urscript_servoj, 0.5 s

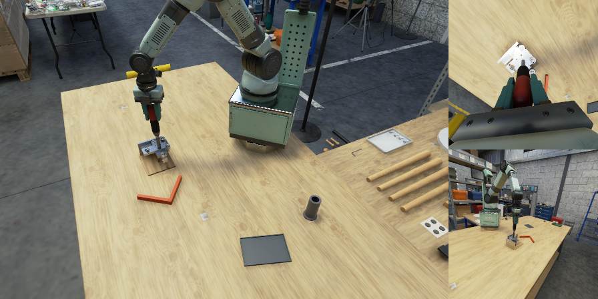R joints 32 31 -24 114 20 40 -84, 273 -367 225, 0 1 -100, -26 96 1, 32. Camera 1030 166 841, -71 -24 -66, -32 95 1
servoj([0.5570, 0.5389, -0.4217, 1.9849, 0.3423, 0.6964, -1.4602])
rq_move(169)

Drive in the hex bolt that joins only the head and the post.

servoj([0.5608, 0.5462, -0.4151, 1.9942, 0.3508, 0.6757, -1.4656])
rq_move(255)
